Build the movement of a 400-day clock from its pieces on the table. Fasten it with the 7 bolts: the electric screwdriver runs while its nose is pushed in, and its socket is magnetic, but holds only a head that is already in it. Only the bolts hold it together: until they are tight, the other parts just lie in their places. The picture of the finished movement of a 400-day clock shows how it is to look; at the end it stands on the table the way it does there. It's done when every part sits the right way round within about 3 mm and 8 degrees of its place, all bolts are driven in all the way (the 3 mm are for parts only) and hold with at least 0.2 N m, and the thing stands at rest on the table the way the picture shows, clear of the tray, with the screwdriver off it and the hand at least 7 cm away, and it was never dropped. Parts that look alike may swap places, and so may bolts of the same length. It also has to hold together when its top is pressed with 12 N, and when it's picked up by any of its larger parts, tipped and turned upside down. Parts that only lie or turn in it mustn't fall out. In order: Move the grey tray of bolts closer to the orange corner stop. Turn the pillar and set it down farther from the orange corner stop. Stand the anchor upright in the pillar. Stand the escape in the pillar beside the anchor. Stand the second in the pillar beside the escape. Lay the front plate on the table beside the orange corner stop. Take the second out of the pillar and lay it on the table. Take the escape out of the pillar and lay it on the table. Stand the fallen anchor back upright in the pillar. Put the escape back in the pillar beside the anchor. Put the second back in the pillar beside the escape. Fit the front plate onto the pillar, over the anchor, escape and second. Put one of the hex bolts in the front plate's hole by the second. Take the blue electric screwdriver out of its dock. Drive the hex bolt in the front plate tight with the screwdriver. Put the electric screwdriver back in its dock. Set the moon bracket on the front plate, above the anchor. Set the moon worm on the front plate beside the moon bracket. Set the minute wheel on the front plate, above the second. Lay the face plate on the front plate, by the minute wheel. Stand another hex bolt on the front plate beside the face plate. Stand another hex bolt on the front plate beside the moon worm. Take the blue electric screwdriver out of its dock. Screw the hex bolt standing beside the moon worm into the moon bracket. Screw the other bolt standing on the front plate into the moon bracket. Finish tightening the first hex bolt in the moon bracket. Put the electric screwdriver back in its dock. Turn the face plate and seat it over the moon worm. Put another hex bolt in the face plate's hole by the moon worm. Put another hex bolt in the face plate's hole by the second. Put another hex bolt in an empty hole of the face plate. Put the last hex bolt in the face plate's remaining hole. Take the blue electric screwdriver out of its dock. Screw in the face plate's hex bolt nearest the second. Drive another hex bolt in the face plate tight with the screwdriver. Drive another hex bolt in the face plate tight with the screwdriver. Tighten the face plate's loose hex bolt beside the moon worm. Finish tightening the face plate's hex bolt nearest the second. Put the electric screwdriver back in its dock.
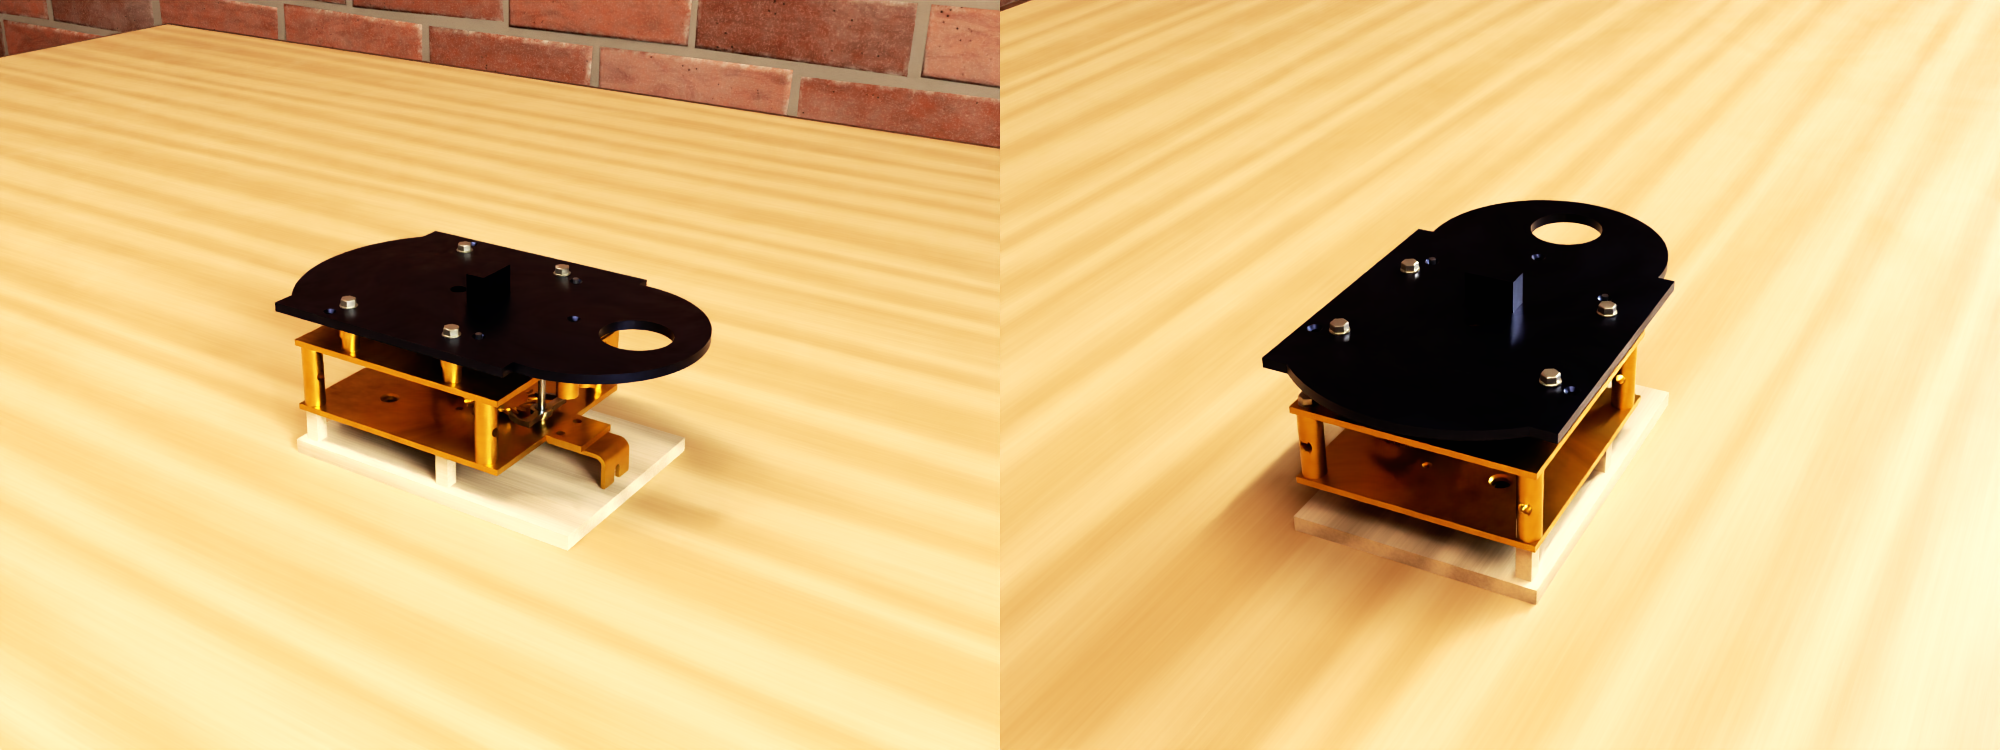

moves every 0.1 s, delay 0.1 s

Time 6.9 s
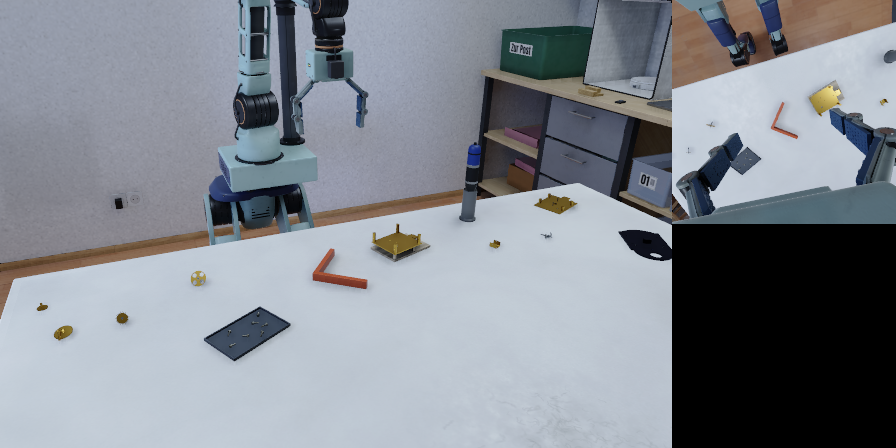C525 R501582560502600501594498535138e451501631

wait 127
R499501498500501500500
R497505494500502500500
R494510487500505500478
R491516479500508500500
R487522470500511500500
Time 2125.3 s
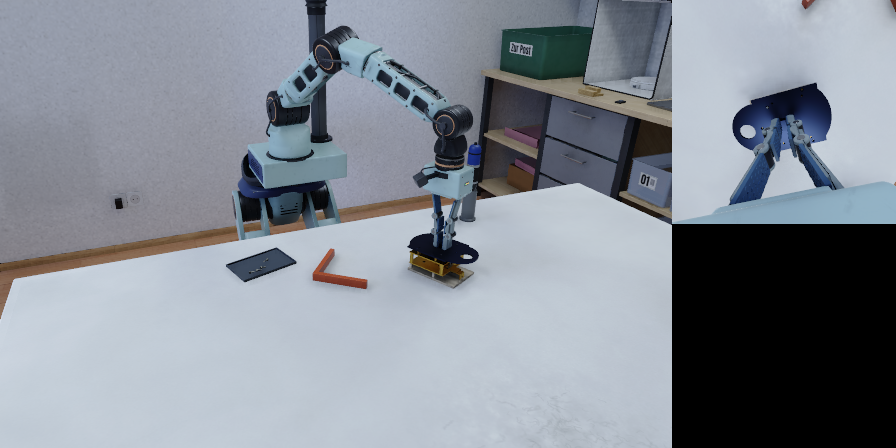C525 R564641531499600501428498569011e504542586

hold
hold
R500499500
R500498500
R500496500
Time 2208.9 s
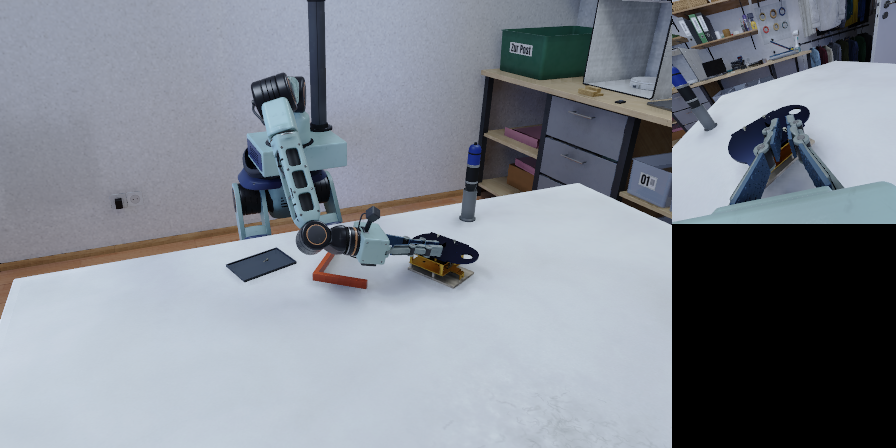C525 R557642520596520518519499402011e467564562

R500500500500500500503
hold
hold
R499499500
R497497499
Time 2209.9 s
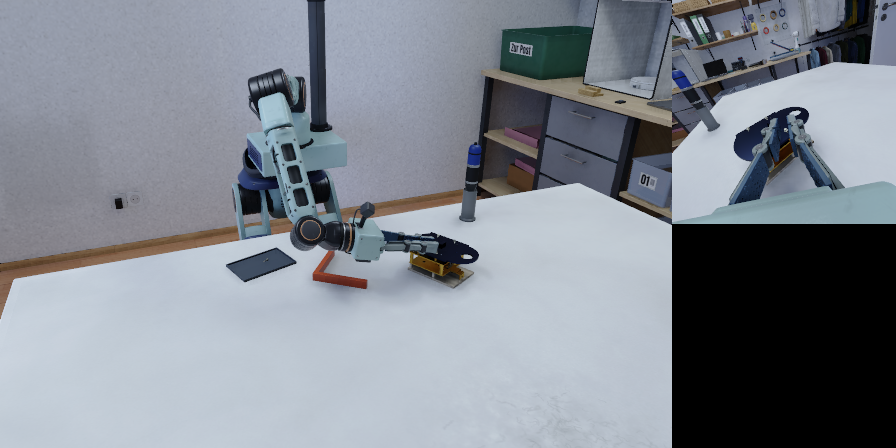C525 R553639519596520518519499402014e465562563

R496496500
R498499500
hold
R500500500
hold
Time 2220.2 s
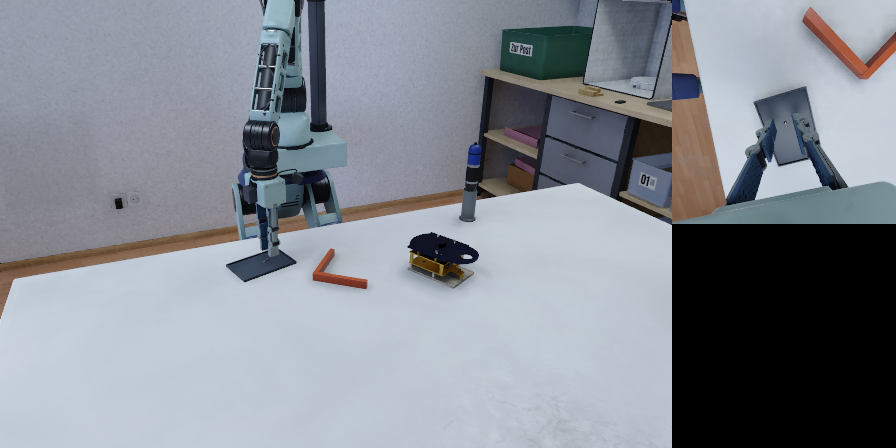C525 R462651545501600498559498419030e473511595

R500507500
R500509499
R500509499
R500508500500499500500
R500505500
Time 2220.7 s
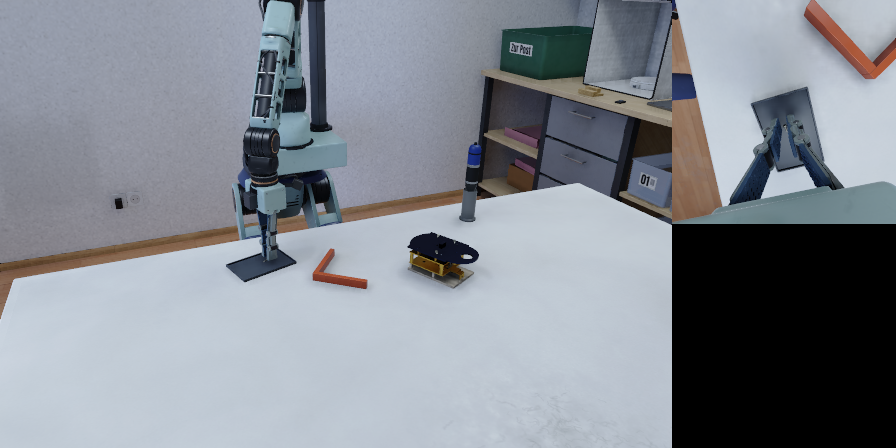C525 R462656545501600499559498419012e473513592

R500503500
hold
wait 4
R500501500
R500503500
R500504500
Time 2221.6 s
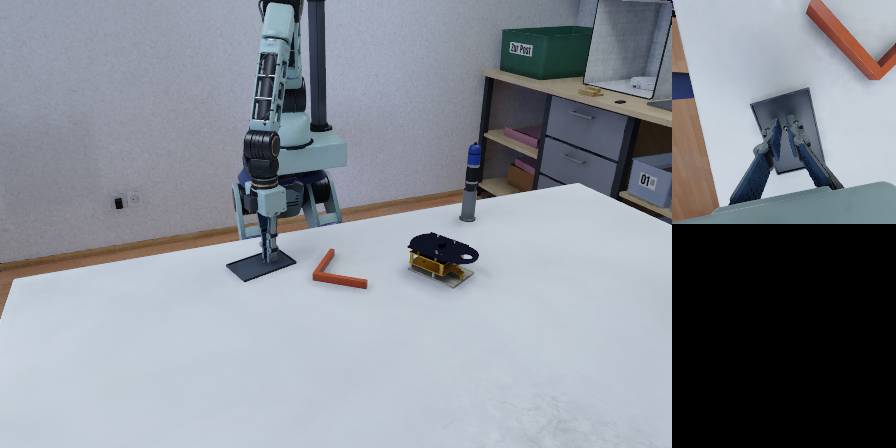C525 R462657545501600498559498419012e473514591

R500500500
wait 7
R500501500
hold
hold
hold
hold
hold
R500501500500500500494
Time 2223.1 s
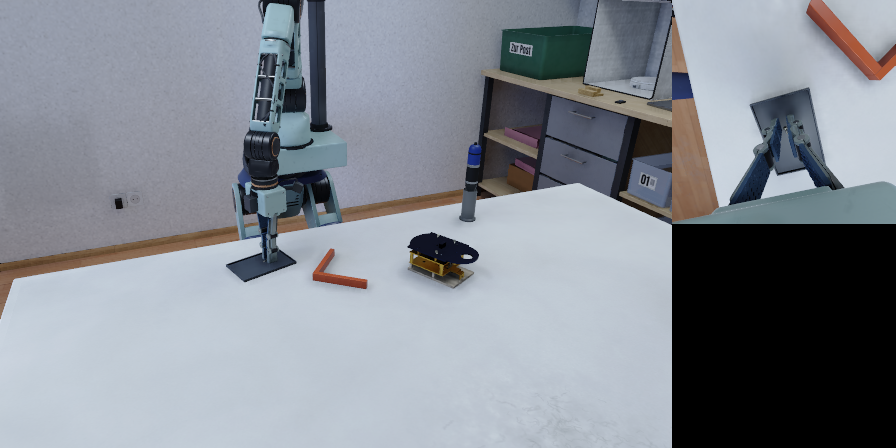C525 R462657545501600498559498419012e473515591

R500501500500500500494
R500501500500500500492
hold
hold
hold
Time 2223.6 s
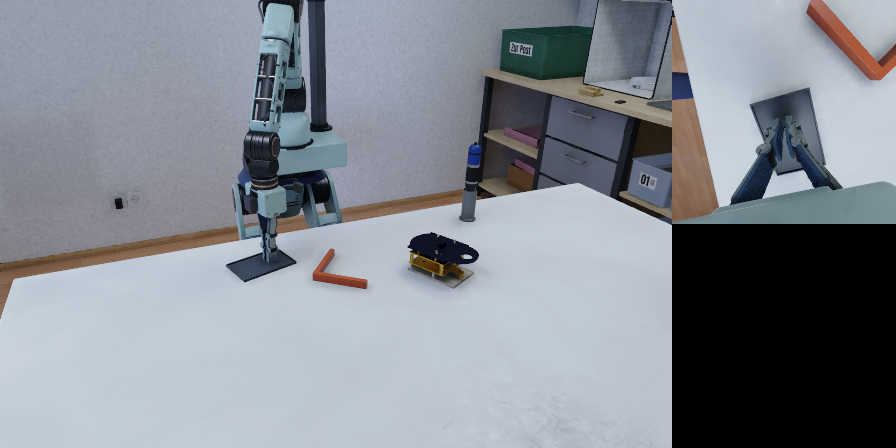C525 R462657545501600498559498419006e473515591

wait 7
R501500500
R504497499500501498500
R509492498501501496500
R518484496502502492500
R526478495503504488500
R534475494504505485500
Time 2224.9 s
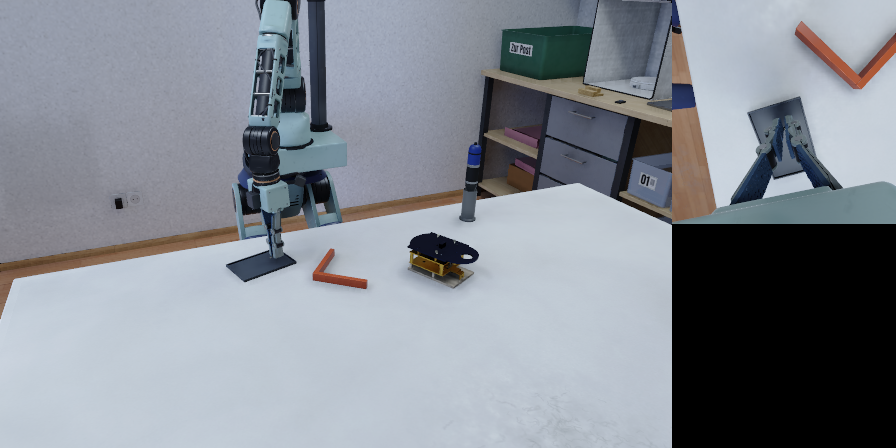C525 R468652544509600500557495418006e471513593

R539473492505505482500
R542474491506506481500
R542476492506506481500
R545479492507506480500
R546481492507506479500
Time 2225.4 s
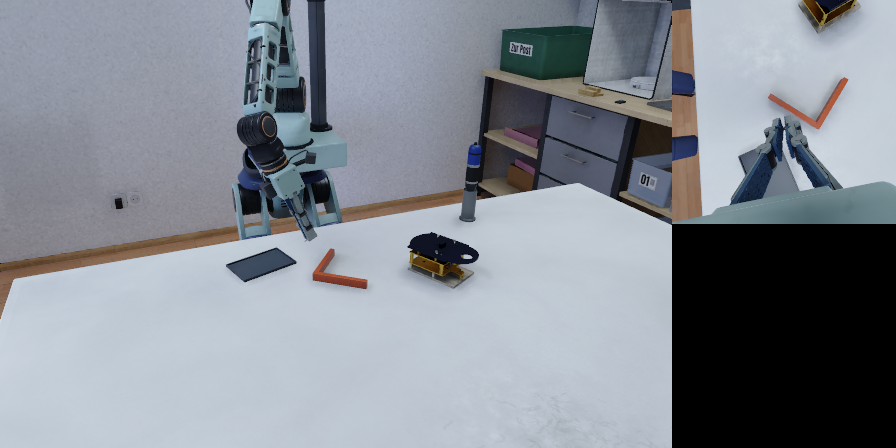C525 R489638539541591507545487411006e465512594

R545484492507505479500
R547485492508505479500
R548488492509505479500
R548491492509505479500
R549494492510505479500
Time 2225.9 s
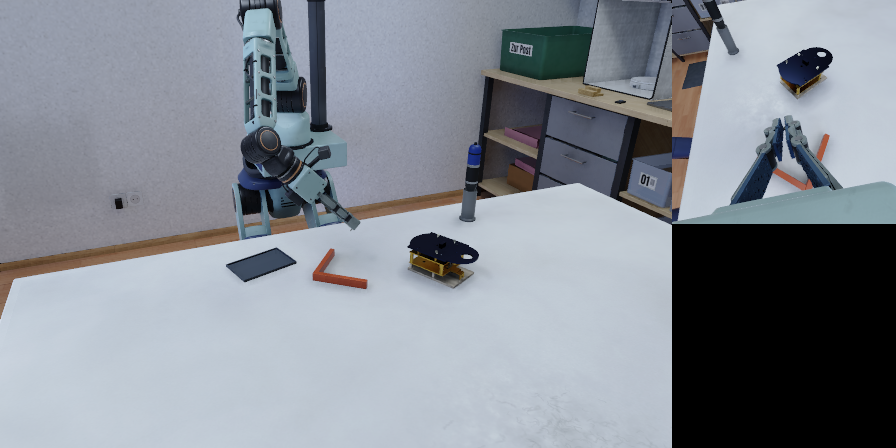C525 R514630535572568515531487406006e460519586

R550497492510505479500
R549500492510504479500
R549504492510504479500
R541511493509503483500
R533516495507503486500
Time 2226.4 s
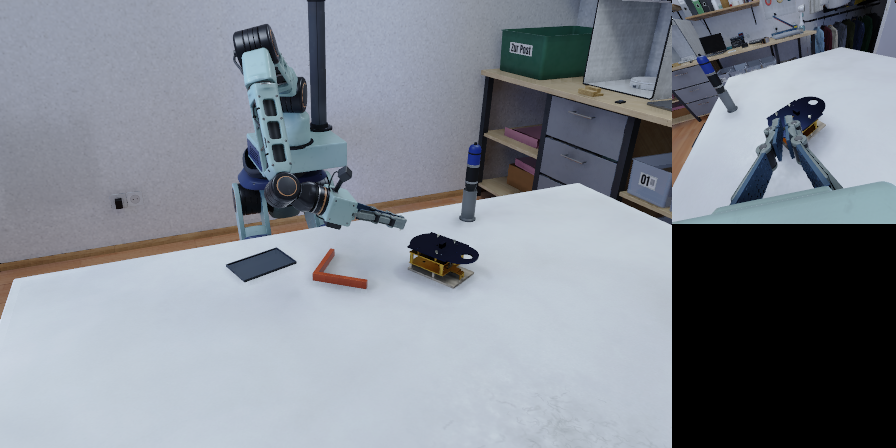C525 R539630530593533519522496402006e458538572

R522518497505502491500
R512519498503501495500
R505515500
R501511500
R500505500
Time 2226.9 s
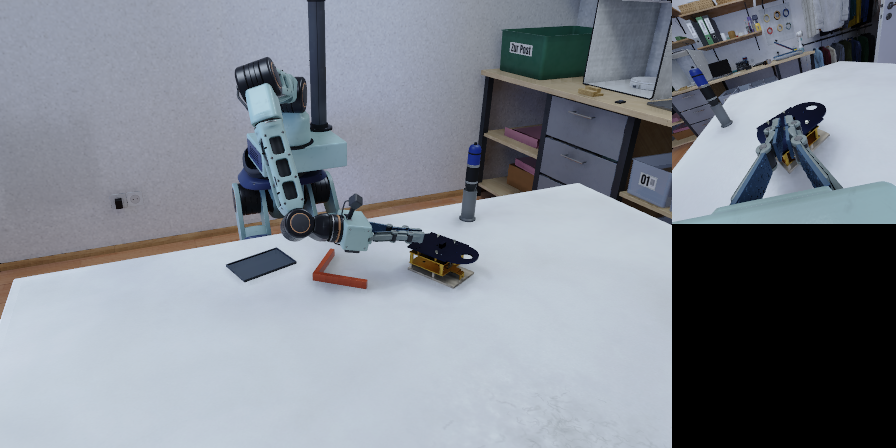C525 R548638529596519519520500402006e459556565

hold
hold
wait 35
R500501500
R500502500
R501502500
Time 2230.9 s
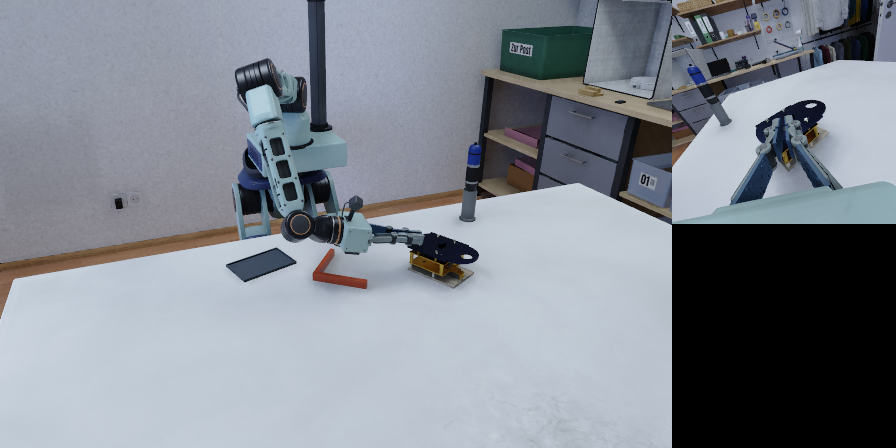C525 R548639529596520519519500402006e459557565

R501502499
hold
hold
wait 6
R500500500499500500500
R500500501
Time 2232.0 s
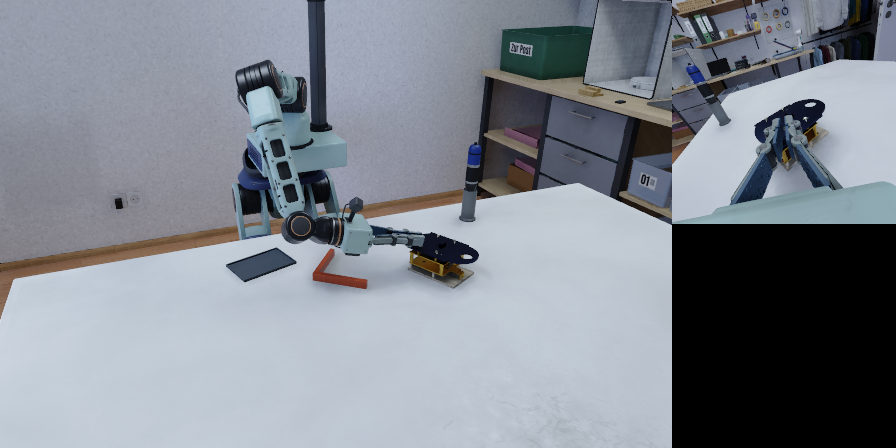C525 R548640528596520519519500402006e459558564

R500500501499501501500
hold
hold
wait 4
R500501500
R500503500
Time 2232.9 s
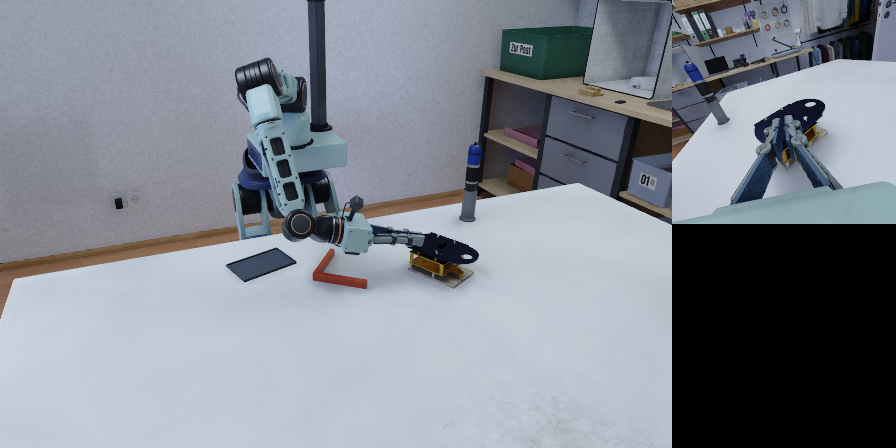C525 R548640529596521518519499402006e459556565

R500505500
R500505500
hold
hold
hold
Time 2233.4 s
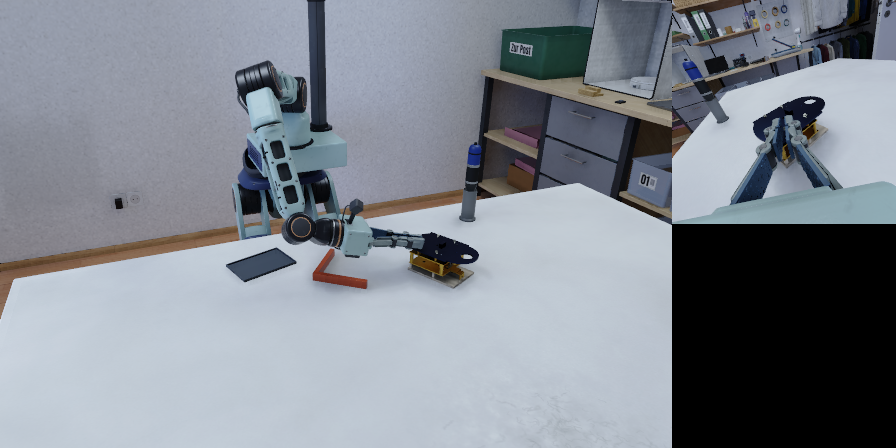C525 R548642529596521518519499402006e459558564

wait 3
R500500500500500499515
R500500500500500499505
R500500500500500500500
hold
R500500500
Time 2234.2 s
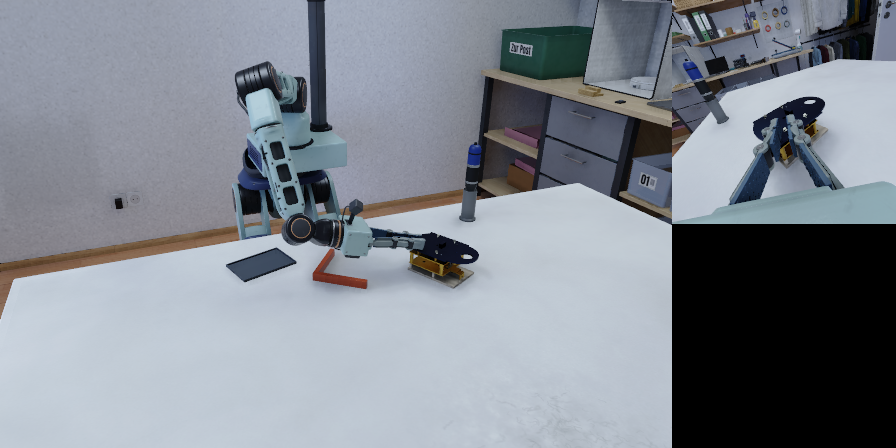C525 R548642529596520518519499402012e459558564

hold
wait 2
R500500500500500500503
hold
hold
R499499499
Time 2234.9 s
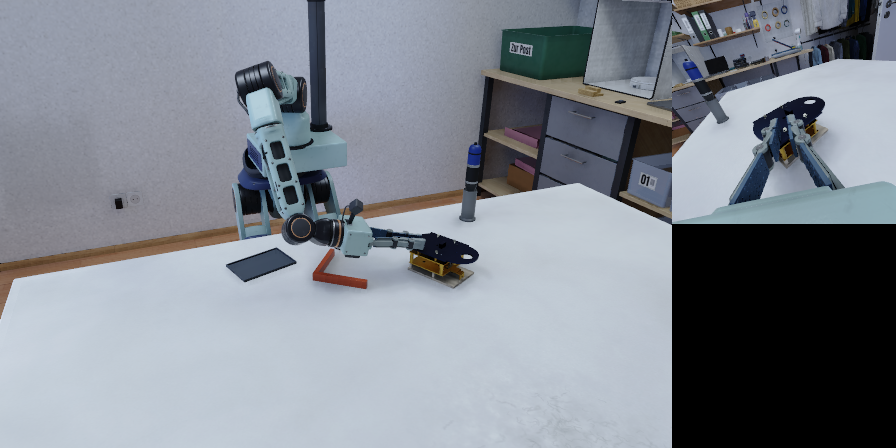C525 R548642529596521518519499402014e459558564

R496496499
R493493499
R491491499
R490491498
R491492498
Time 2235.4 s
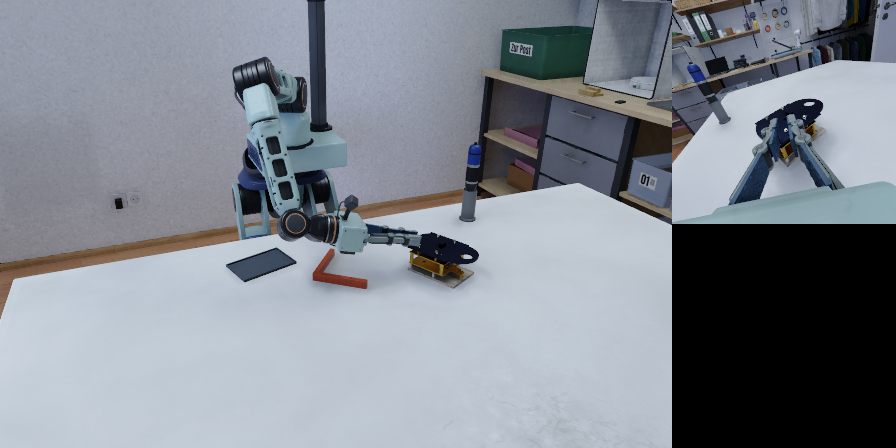C525 R545639528596521518518498402014e457556565

R494494499
R496496500
hold
hold
hold
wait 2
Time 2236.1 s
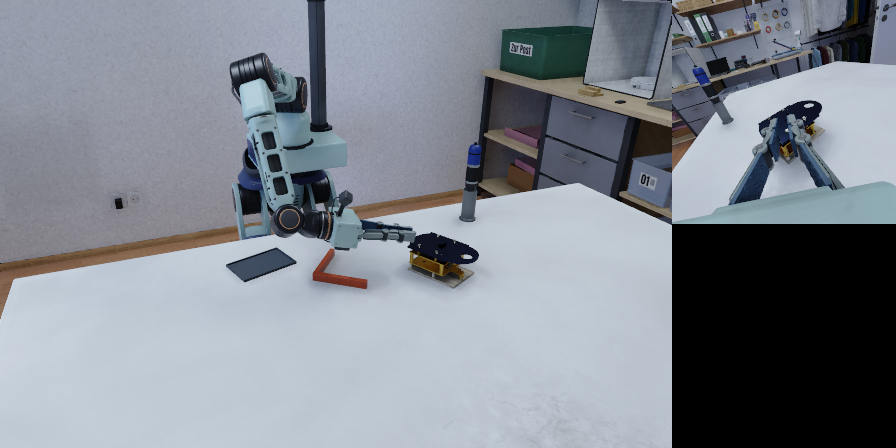C525 R542636528596521518519499402014e456554566

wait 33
R500498500
R500493500
R501486500
R504477500499500501500
R509469502497500503500
R516463505494500504500
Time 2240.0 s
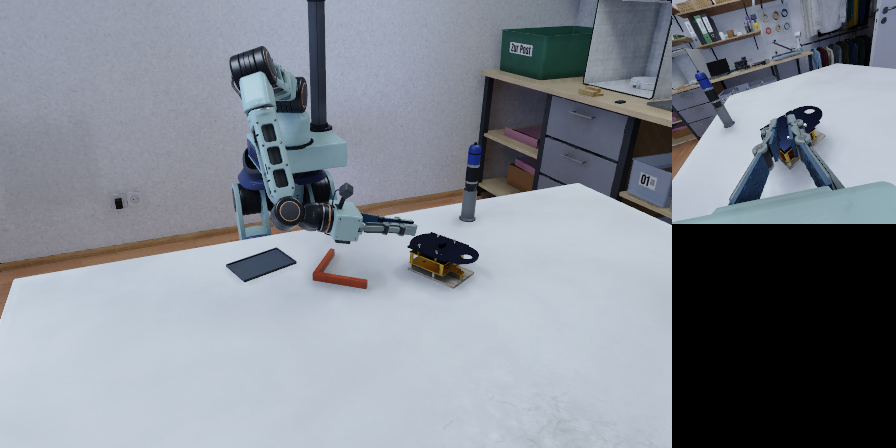C525 R543630527596521518518498402014e456549568

R522460507491501506540
R529461509488501509540
R535463511486500510540
R538465512485499511537
R539468513484499512500
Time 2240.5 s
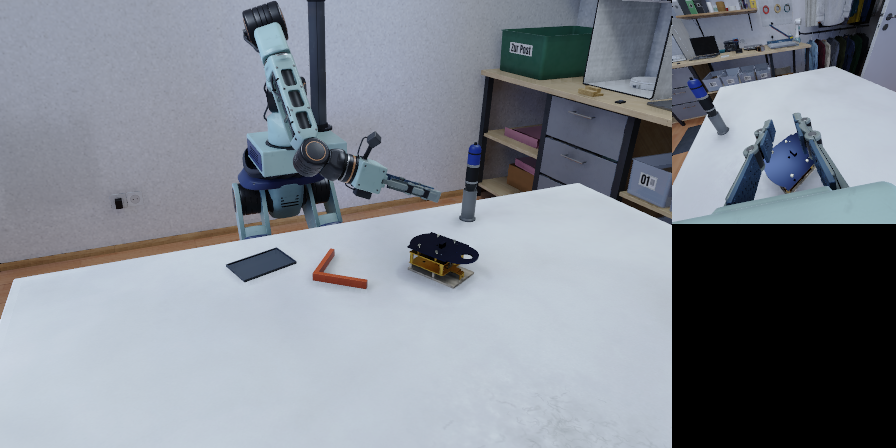C525 R556610532592536511519482403041e464525581

R539470515483499513500
R538473518483499514500
R539474520483499515500
R539477523482498515500
R538478525481497516500
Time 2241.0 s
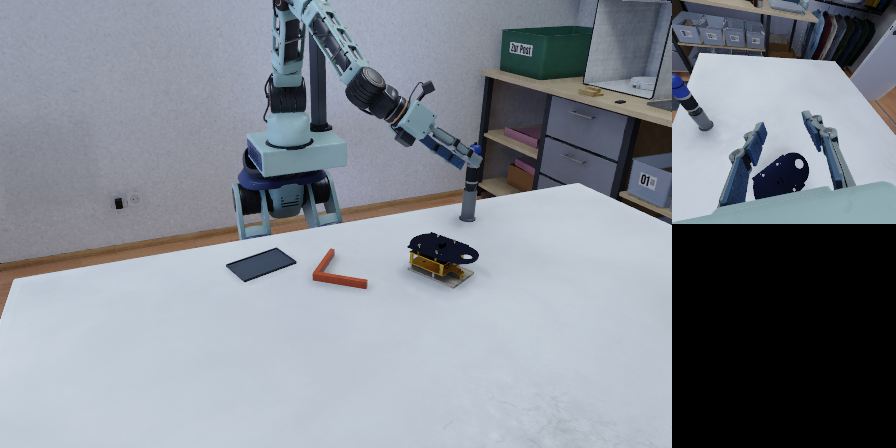C525 R575595540582558500527461412064e479507603

R536480529481496518500
R533483532482496518500
R528488533483496518500
R525491536482496519500
R522494540483496519500
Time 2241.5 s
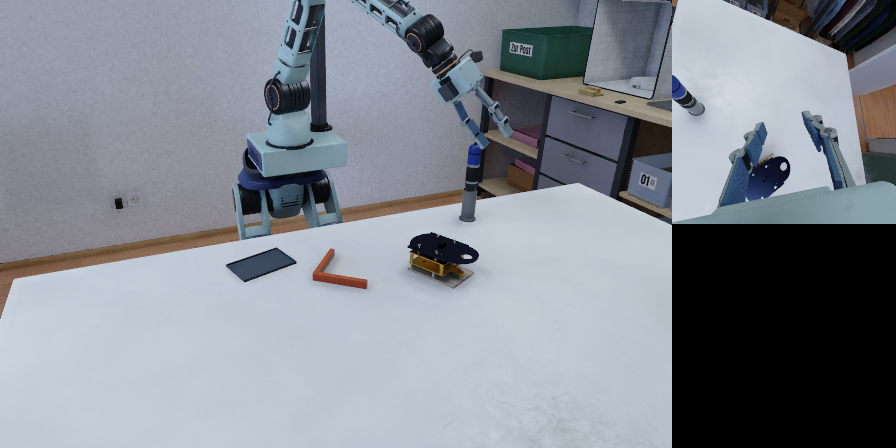C525 R595584556561577482548446431064e493500624

R518498544484495520500
R514502547484495522500
R511506549484495522500
R507510549485495522500
R503513550486495521500
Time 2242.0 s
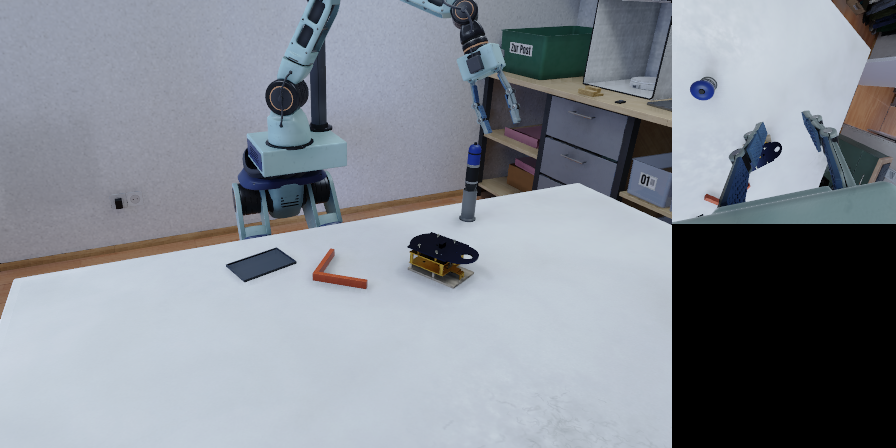C525 R606583580533586460573450453064e507502641

R499514550488495520500
R497517549489496520500
R496521548490496520500
R495525546491497519500
R494527543492497517500
